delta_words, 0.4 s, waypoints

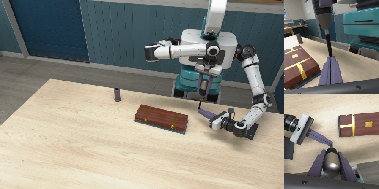R 346 708 927, 1 100 0, -85 1 53, 37. L 354 857 918, -57 24 79, 81 -1 58, 1. Base. Camera 938, 0 62 78, 100 0 0

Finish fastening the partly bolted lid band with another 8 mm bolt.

R up 1 cw 6 close 37 L right 0 tipaway 0 close 1 B500500500
